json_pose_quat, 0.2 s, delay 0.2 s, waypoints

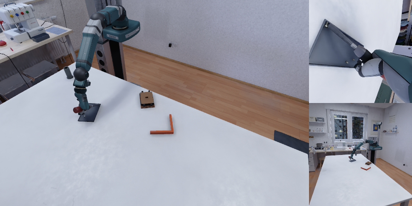R 257 -742 39, -46 -47 -75, 89 -30 -35, 0, tips 35 65 102, 20 40 64, 6 40 64. Base. Camera 942 -1101 780, -31 63 -71, 89 46 2
{"arm": {"position": [0.257, -0.742, 0.039], "rotation": [0.043, 0.729, 0.589, -0.347], "gripper": 0.000, "thumb": [0.035, 0.065, 0.102], "index": [0.020, 0.040, 0.064], "middle": [0.006, 0.040, 0.064]}, "base": [0.000, 0.000, 0.000]}

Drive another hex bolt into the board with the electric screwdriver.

{"arm": {"position": [0.257, -0.747, 0.041], "rotation": [0.042, 0.728, 0.590, -0.347], "thumb": [0.034, 0.066, 0.102], "index": [0.022, 0.049, 0.058], "middle": [0.005, 0.046, 0.060]}, "base": [0.001, 0.000, -0.001]}
